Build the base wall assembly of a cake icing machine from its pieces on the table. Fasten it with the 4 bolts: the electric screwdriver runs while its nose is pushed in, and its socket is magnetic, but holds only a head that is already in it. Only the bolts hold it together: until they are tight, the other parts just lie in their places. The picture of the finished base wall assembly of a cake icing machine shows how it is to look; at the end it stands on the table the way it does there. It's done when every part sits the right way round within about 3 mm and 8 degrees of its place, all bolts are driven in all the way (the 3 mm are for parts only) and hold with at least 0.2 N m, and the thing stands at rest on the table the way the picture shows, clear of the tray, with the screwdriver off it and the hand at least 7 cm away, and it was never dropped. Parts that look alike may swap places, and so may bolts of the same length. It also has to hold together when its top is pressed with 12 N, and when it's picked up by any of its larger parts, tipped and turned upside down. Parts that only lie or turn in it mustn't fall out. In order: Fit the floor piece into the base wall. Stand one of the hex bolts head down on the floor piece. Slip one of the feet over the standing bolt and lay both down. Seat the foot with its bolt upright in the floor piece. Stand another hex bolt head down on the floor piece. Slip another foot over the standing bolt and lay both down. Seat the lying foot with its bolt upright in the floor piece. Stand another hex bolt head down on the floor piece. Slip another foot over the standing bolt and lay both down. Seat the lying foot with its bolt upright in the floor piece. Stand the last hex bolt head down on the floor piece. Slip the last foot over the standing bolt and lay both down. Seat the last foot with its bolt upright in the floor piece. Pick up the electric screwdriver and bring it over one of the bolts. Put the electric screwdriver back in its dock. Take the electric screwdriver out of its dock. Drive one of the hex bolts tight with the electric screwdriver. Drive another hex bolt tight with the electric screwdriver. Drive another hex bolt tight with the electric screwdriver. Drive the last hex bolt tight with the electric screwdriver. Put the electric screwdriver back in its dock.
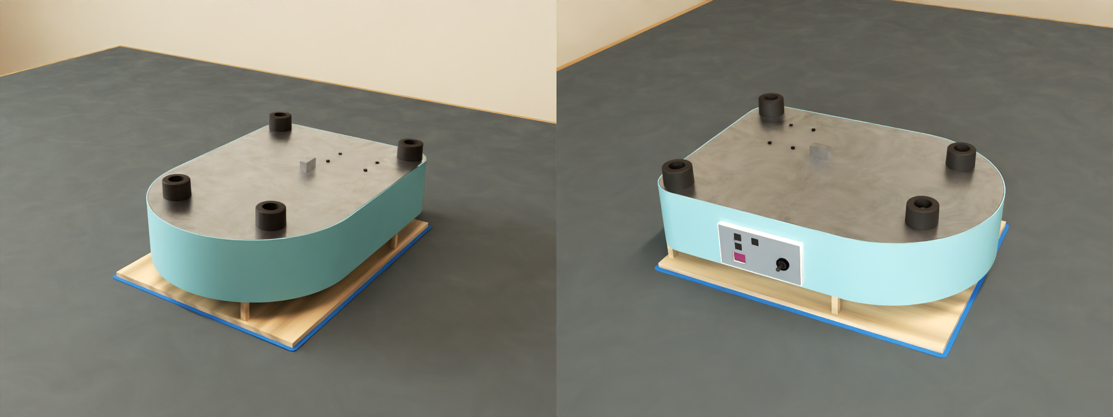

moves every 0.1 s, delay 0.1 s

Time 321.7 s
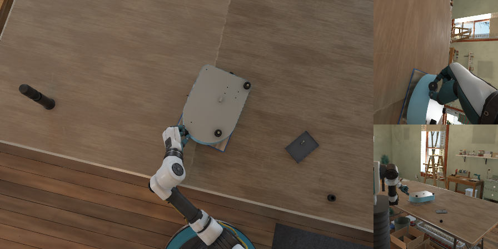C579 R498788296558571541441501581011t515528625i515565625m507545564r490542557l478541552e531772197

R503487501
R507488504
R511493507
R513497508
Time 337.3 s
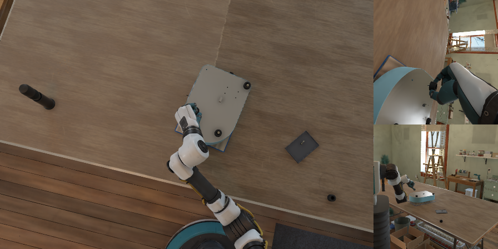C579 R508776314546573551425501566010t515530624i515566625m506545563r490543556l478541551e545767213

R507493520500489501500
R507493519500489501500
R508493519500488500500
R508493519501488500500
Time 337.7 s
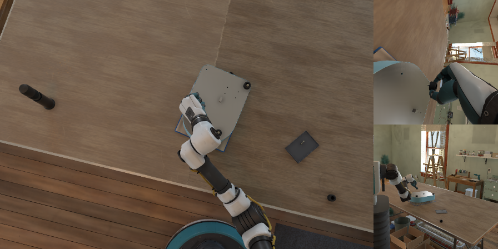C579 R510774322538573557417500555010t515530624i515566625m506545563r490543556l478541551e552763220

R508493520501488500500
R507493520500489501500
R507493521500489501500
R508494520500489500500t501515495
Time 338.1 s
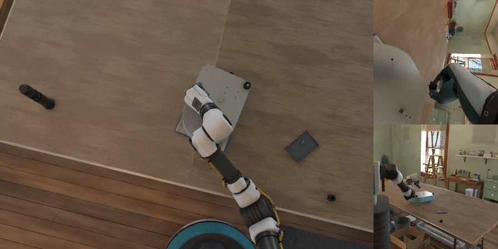C579 R514772332527573563408500539010t515530624i515566625m506545563r490543556l478541551e558758226

R509494520500489500500
R507497516500490500500
R504505509
R502509502500497500500i503484495
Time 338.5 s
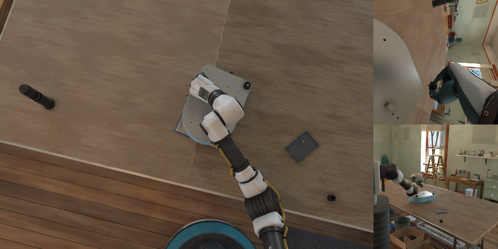C579 R516771340517573566403500525010t515530624i515566625m506545563r490543556l478541551e560751232

R500505499
hold
hold
hold
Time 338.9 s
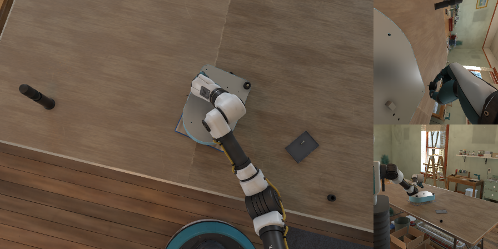C579 R516774341516573566403500523010t514530624i516566625m506545563r490543556l478541551e560751232

hold
Rt502516495
B501498500
B503495500
B505493500
B505491500
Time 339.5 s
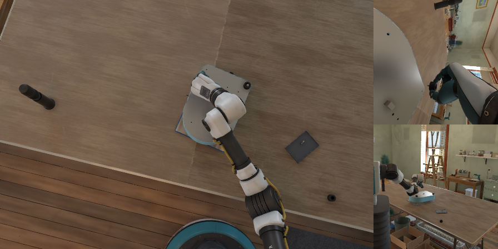C579 R517773342516573566403500523010t514530624i516566625m506545563r490543556l478541551e560751233

B506489500
B507489500
B508488500
Rt503516495 B508487500
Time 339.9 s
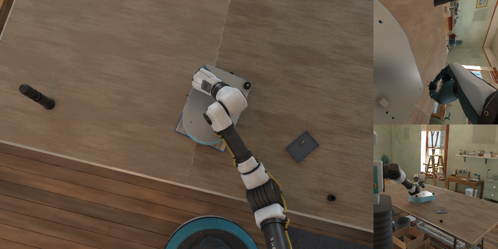C579 R518774347516573566403500523010t514530624i516566625m506545563r490543556l478541551e561751238

B508487500
B507488500
B507488501
B506489501
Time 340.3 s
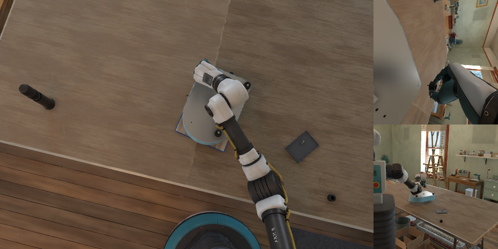C579 R519774353516573566403500523010t516530624i516566625m506545563r490543556l478541551e562751244

B505491500
B504493500
B503496500
B502498500
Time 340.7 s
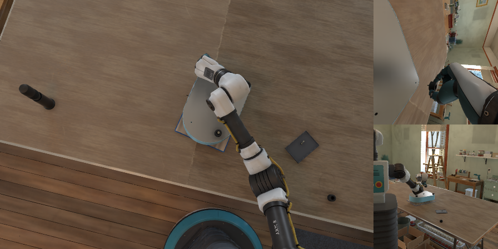C579 R520774358516573566403500523010t516530624i516566625m506545563r490543556l478541551e564751249

hold
hold
hold
hold
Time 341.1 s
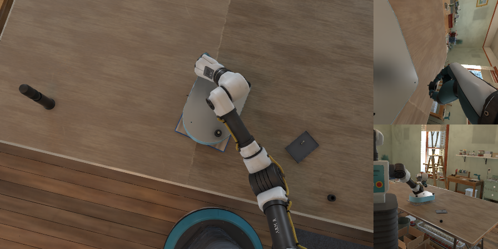C579 R520774359516573566403500523010t516530624i516566625m506545563r490543556l478541551e564751250

hold
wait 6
R500499498
R500505498
R501512498
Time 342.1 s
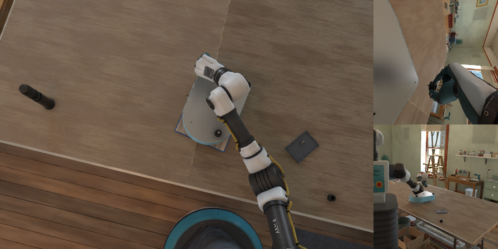C579 R520774359516573566403500523010t516530624i516566625m506545563r490543556l478541551e563751250

R501516498
R501515498
R500509498
hold
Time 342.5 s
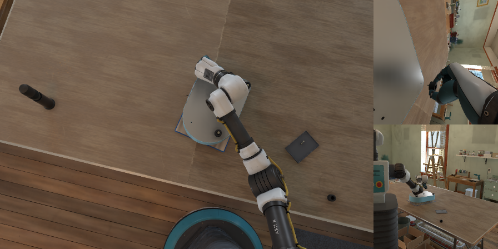C579 R520779359516573566403500523010t516530624i516566625m506545563r490543556l478541551e563752248

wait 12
Rt501516495
hold
R500499498t501514496i502486496
R500502496501500500500t501512497i501488497
